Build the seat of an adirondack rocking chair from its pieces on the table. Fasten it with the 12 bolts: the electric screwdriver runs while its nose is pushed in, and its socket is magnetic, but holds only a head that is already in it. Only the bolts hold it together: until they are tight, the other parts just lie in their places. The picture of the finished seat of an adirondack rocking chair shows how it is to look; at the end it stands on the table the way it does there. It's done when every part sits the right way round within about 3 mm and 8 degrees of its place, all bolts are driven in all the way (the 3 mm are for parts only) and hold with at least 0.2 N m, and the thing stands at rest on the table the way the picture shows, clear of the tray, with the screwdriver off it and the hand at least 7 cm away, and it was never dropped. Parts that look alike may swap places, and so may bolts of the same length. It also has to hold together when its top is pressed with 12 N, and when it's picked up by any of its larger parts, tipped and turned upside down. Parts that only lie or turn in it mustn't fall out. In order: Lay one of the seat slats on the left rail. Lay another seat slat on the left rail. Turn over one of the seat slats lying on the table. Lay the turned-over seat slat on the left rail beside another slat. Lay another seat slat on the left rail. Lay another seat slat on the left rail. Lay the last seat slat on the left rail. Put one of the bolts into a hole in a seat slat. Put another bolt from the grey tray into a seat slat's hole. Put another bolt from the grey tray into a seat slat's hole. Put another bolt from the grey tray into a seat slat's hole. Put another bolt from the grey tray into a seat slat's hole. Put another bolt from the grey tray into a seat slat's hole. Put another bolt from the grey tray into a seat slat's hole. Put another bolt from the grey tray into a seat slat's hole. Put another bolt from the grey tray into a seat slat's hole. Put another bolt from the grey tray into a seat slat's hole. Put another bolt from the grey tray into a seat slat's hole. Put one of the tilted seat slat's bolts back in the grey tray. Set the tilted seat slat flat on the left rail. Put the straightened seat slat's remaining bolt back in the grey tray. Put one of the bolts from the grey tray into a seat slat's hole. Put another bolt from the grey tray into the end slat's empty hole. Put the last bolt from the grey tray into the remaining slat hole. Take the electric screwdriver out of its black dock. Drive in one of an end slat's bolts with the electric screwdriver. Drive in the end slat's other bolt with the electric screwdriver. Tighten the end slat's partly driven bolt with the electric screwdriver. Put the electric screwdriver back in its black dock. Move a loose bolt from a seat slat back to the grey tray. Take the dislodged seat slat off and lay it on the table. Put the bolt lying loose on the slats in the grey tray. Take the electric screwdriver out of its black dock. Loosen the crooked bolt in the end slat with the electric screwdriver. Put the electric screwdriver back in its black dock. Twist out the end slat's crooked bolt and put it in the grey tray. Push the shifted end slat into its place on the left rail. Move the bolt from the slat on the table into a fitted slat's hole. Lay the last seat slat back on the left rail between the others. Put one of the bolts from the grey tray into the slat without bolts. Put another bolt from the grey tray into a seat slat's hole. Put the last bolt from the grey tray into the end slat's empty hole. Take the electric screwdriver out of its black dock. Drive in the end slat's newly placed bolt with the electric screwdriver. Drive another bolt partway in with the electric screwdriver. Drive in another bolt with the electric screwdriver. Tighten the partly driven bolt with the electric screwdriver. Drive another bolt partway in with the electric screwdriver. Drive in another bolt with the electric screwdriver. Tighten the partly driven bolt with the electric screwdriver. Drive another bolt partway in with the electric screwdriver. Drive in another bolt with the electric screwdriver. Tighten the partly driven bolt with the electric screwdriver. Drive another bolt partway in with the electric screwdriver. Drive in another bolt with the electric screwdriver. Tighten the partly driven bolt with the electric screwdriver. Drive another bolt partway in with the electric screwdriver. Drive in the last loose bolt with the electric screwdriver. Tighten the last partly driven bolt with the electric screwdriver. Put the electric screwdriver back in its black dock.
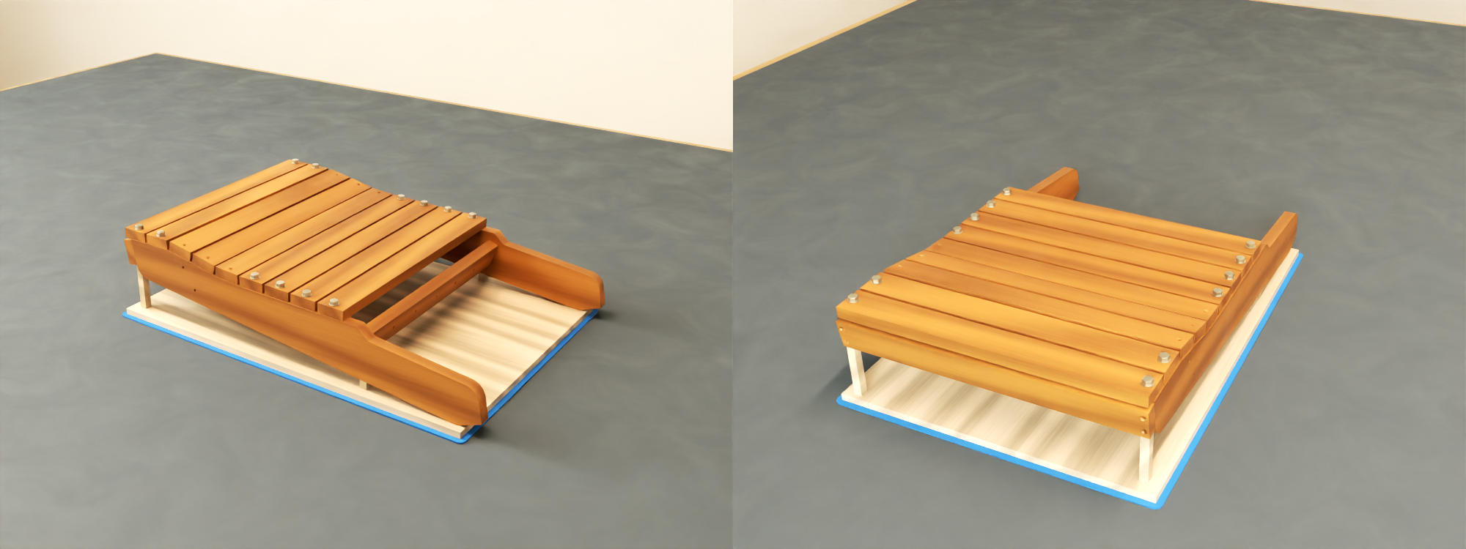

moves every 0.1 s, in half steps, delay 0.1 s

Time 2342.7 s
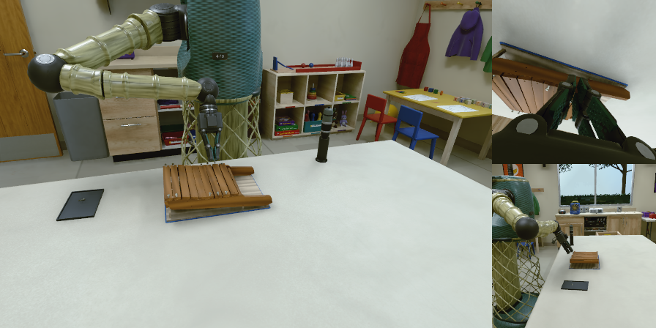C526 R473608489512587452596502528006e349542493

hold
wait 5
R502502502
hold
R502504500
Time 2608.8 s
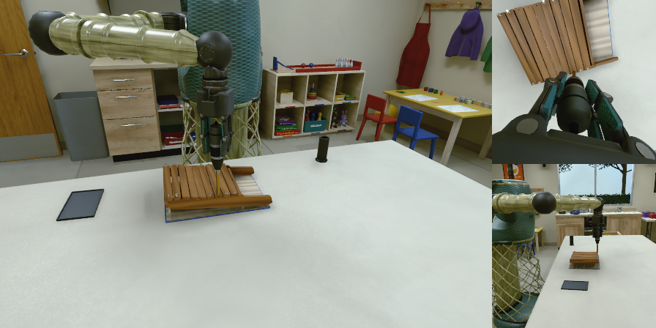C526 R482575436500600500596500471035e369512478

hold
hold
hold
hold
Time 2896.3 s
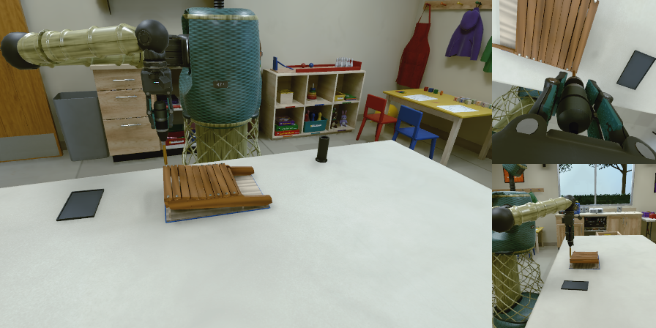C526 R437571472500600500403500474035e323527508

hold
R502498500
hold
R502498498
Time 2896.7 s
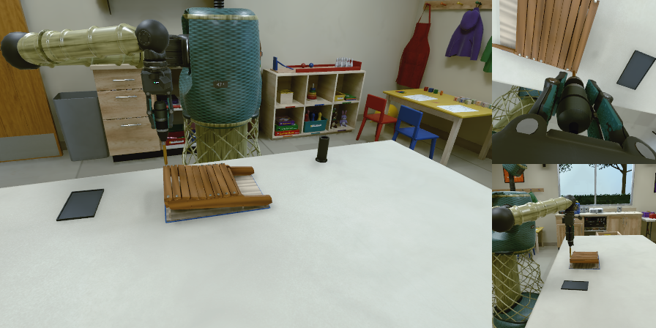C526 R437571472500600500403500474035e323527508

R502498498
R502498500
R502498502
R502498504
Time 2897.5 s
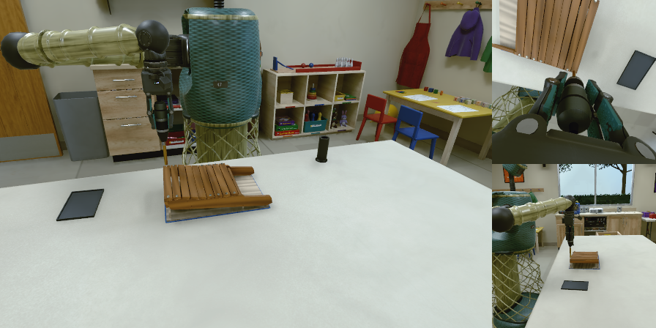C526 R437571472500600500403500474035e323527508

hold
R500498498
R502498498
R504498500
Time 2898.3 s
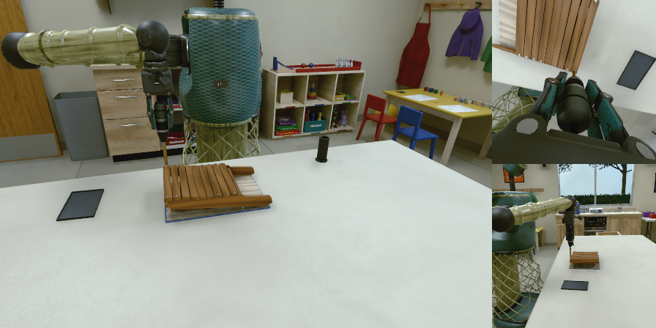C526 R437571472500600500403500474035e323527508

Re498508500
hold
hold
hold
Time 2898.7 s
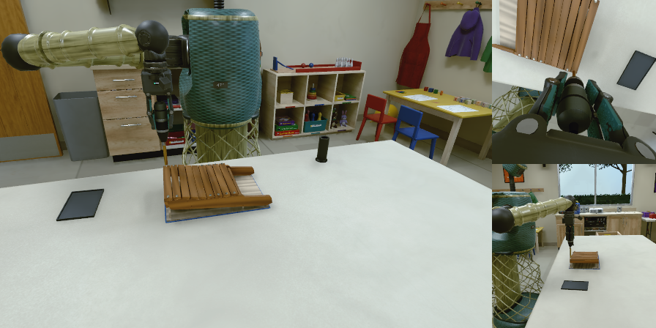C526 R437571472500600500403500474035e323528508

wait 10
R500502500
R500504500
hold
R500504500
hold
hold
hold
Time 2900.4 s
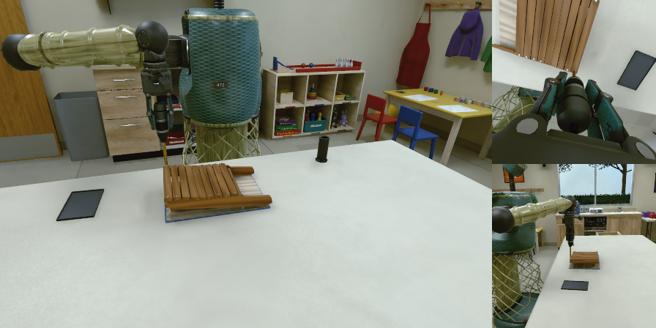C526 R437571472500600500403500474035e323529508

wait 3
R502504500
R502508502
hold
R500508500
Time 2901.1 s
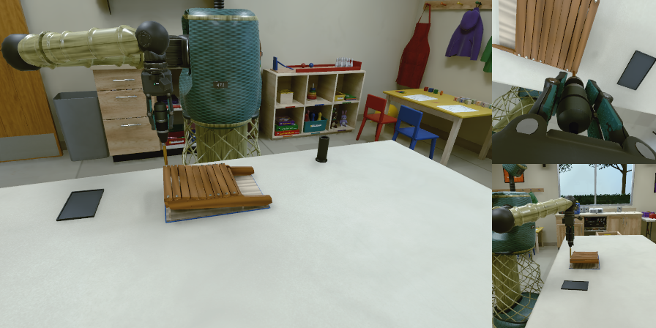C526 R437571472500600500403500474035e323529508

hold
hold
R500506500500492500500
R500506500500484500500
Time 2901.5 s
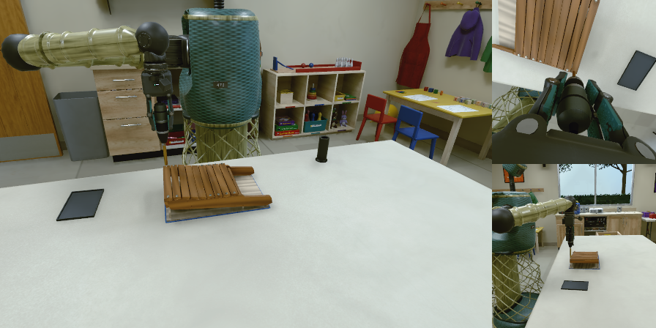C526 R437572472500600500403500474035e323529508

R500506500500480500500
R500506500500478500500
R502506502500476500500
R502506502500476500500
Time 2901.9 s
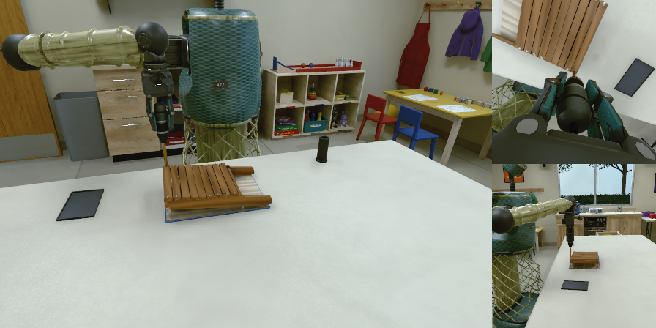C526 R437572472500600501408500461035e323529508

R502506502500478500500
R500506500500478500500
R500506500500476500500e500512500
R500504500500476500500
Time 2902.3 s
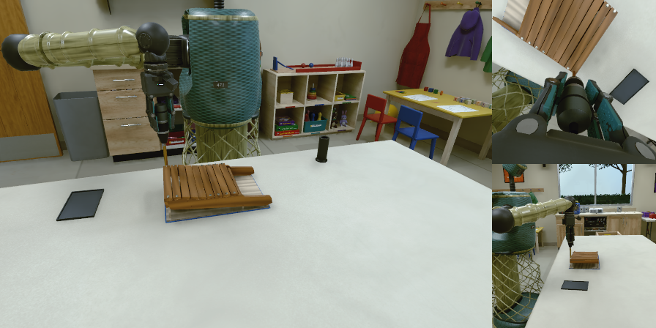C526 R437572472500600500416500446035e323529508

R502504500500478500500
R502504500500478500500
R502506502500478500500
R500506502500478500500
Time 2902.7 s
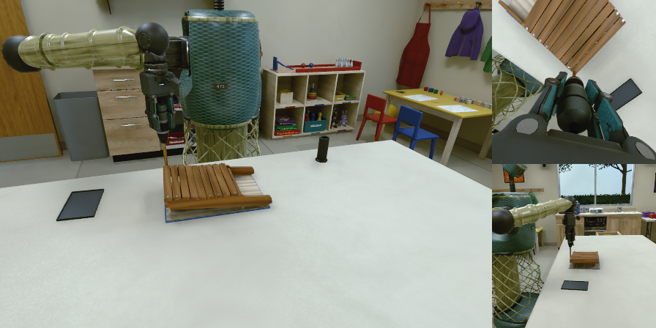C526 R437572472500600500426500433035e323530508

R500506500500484500500
hold
R500504500500498500500
hold
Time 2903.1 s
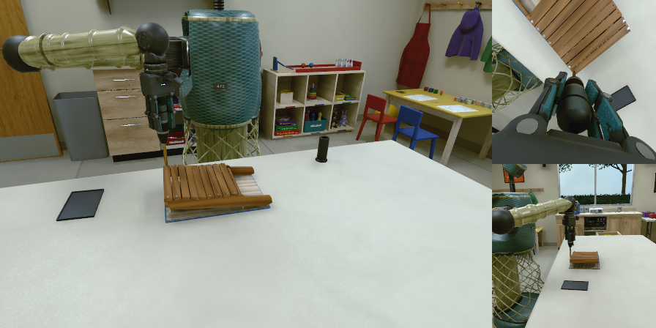C526 R437572472500600500434500425035e323530508

hold
hold
hold
hold
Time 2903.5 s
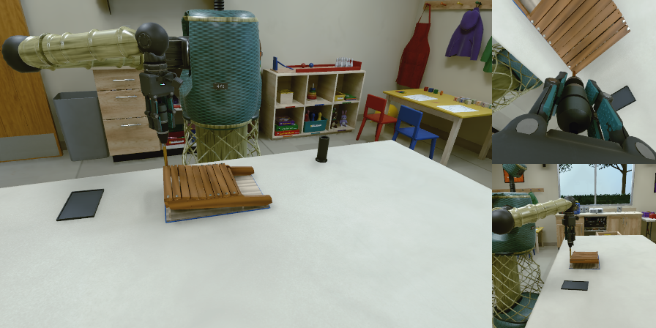C526 R437572472500600500434500425035e323530508

hold
hold
hold
hold
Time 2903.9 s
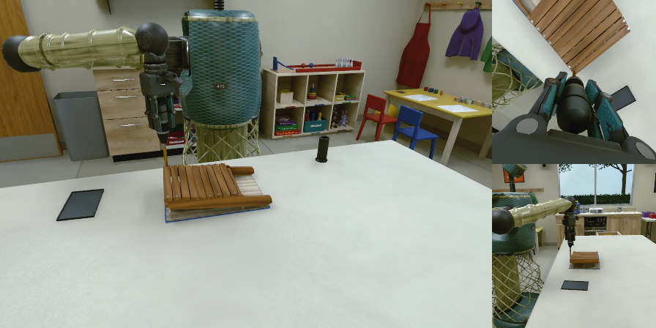C526 R437572472500600500434500425035e323530508

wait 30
R502504500
hold
hold
hold
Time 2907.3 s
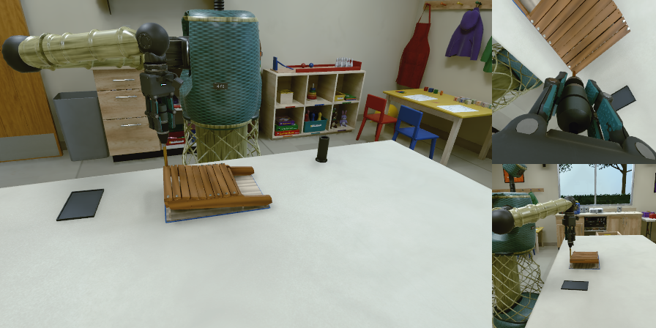C526 R437572472500600500434500425035e323530508

hold
hold
hold
hold
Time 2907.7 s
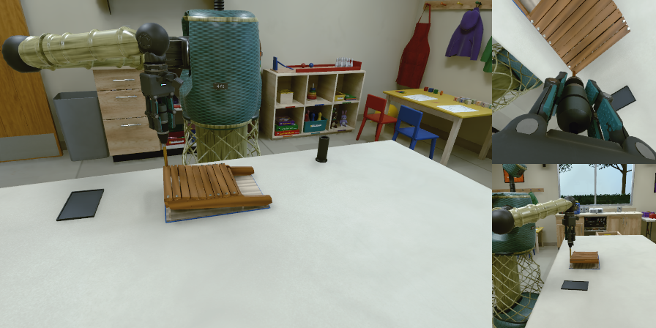C526 R437572472500600500434500425035e323530508

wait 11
R500502502
R500500502
R502498502
R502498500500504500500
R502500500500524500500
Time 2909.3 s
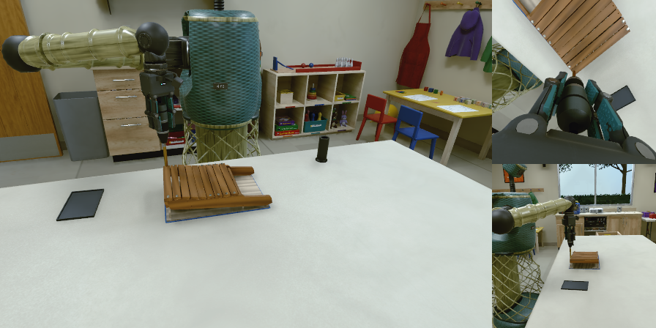C526 R437572472500600500434500425035e323530508

R500500500500548500500
R500500500500574500500e498498502
R500500500500592500500
R500500500500602500500
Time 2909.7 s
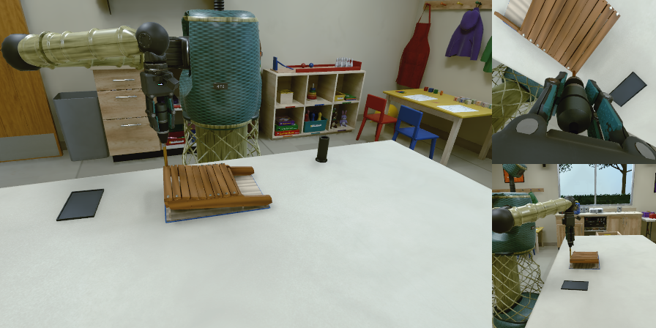C526 R437572472500600500413500451035e323529508

R500500500500604500500e500494500
R502500500500602502500
R502500500500602502500
R500500500500602500500e498496504
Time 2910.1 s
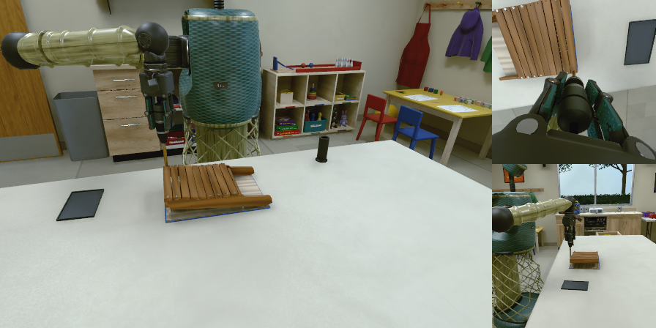C526 R437572472500600500401500516035e323527508

R498500500500602500500
R498498500500602500500
R500498502500604500500e496492502
R500500502500604500500
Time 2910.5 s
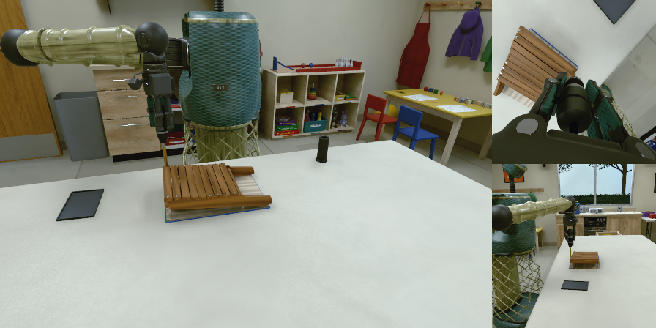C526 R436572472500600500440500580035e323525509

R500500502500602500500
R500500502500602500500e498496502
R500500502500604500500
R502500502500602500500
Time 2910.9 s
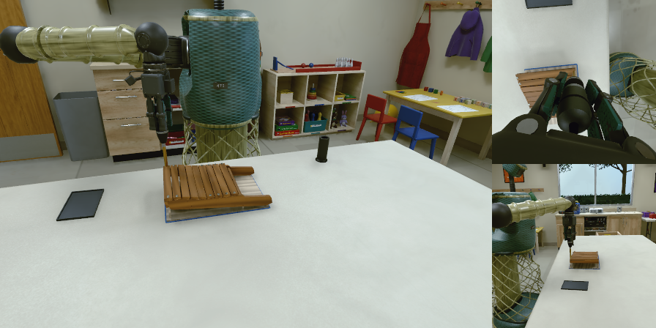C526 R436572472500600500513500599035e322523509

R502500502500602500500e500494502
R502500502500604500500
R500500500500604500500
R500500500500604500500e498494502
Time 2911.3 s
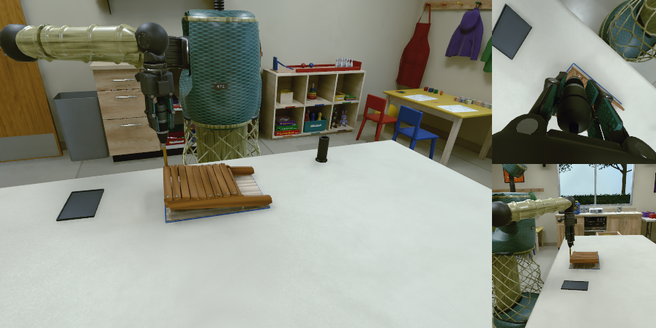C526 R436572472500600500584500554035e322521510

R502500502500598500500
R502500502500580500500
R502500502500556500500
R502500500500530500500
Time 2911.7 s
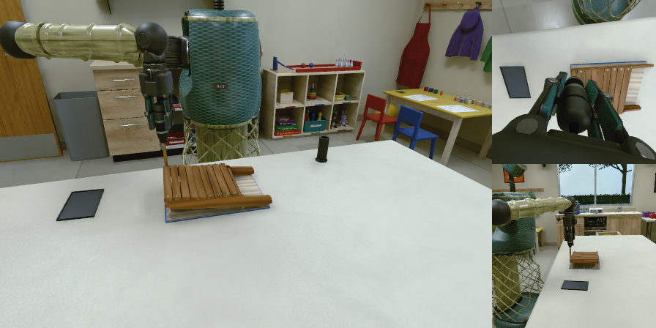C526 R436572473500600500599500487035e322519510

hold
hold
hold
hold
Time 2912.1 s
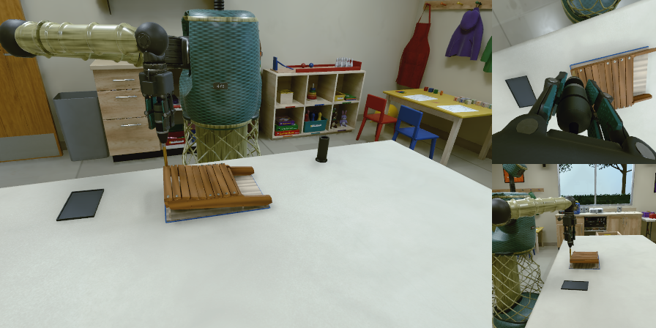C526 R437572473500600500597500474035e322519510

hold
hold
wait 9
R500496502500496500500
R500494502
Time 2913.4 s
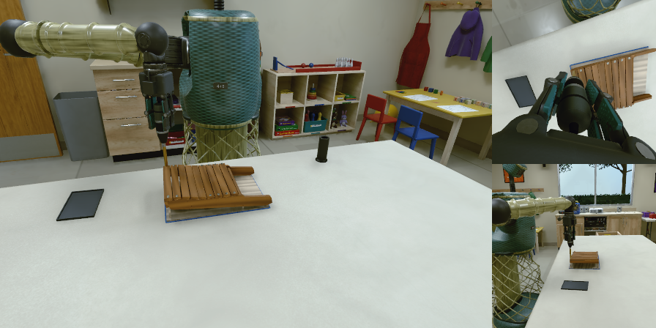C526 R437572473500600500597500474035e322519510

R500490500500496500500
R502486500
R502488502e500504498
hold
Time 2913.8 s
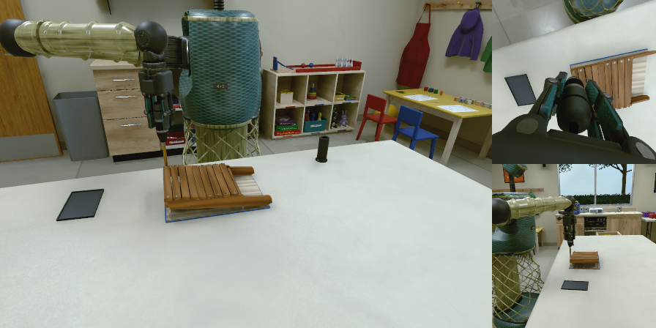C526 R436571472500600500597500477035e322518511

hold
hold
hold
R502496500500494500500
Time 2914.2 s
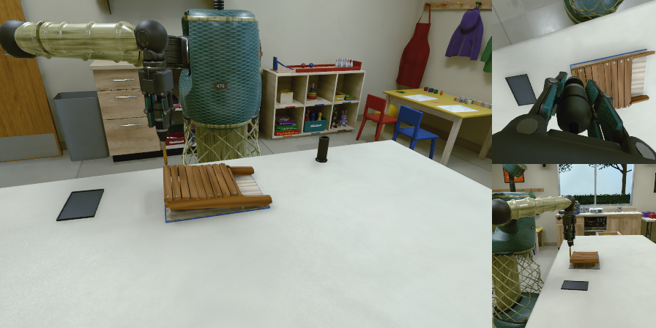C526 R436571473500600500597500477035e322519510

R502498500500476500500
R500498500500452500500
R500498500500426500500
R500496500500408500500e500512498
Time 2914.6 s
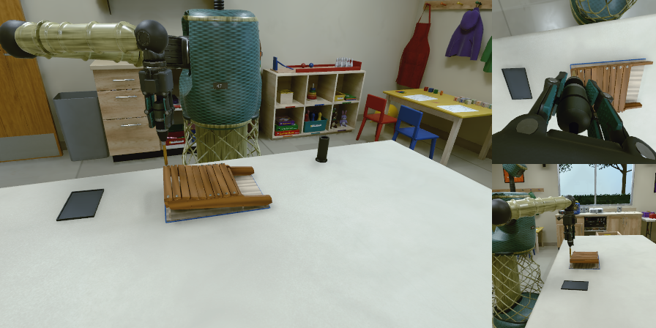C526 R436571473500600501600500495035e322519510

R502496500500400500500
R502498498500400500500
R500498498500400500500e500512498
R500498500500398500500
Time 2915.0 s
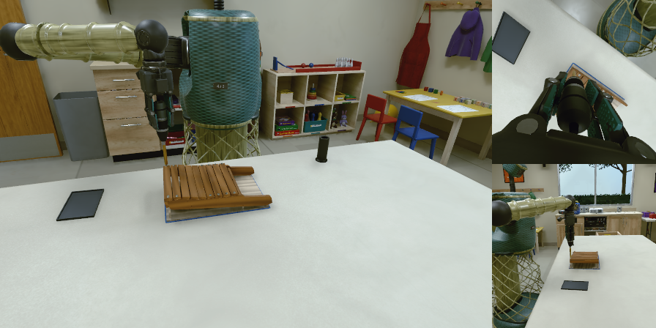C526 R436571472500600500578500563035e323521510

R500498500500398500500
R502496500500400500500e502510498
R504496500500400500500
R502498500502398500500
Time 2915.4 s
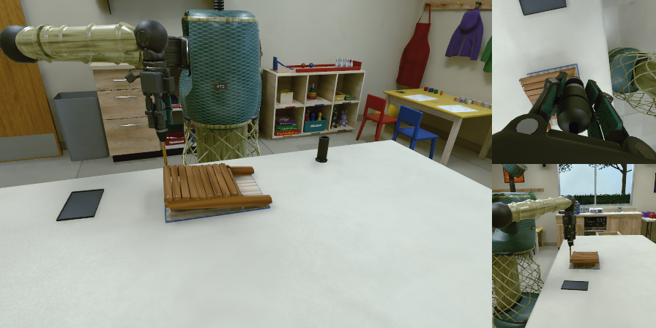C526 R436571472500600500514500599035e323523509

R502496500500400500500e500508496
R502498502500400500500
R502498500500398500500
R502500500500398500500e502512498
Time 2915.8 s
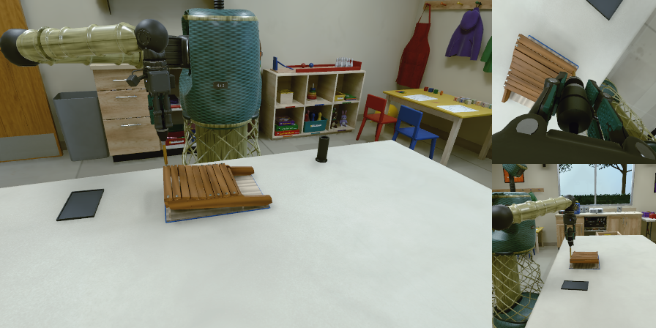C526 R436570472500600500442500581035e323525509

R502496500500398500500
R502498502500398500500
R502496502500398500500e502510498
R502498502500400500500
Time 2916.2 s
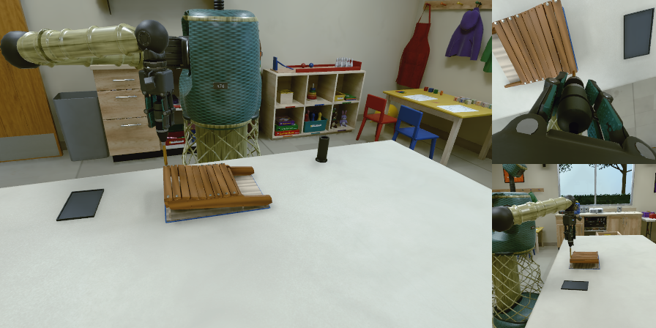C526 R437571472500600500402500518035e323527508

R502498502500400500500
R502496502500404500500e502508498
R502496502500422500500
R500498502500448500500
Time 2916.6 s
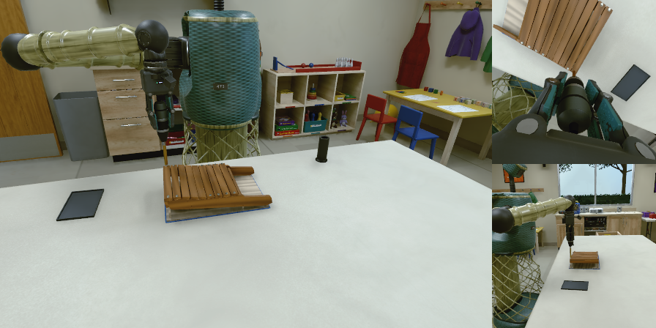C526 R437571472500600500415500447035e323529508

R500500500500474500500
hold
R502502500
R502502502
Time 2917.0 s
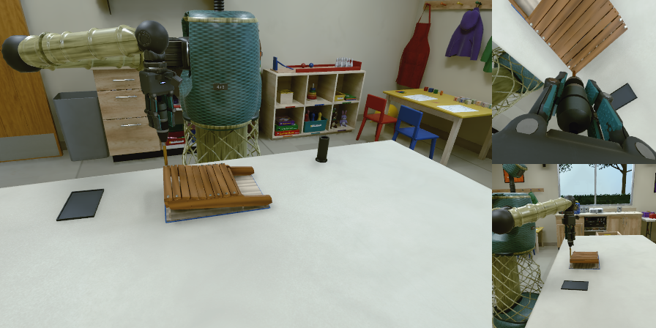C526 R437571472500600500431500428035e323530508

R500500502
R498500502
R498500500
R500500498
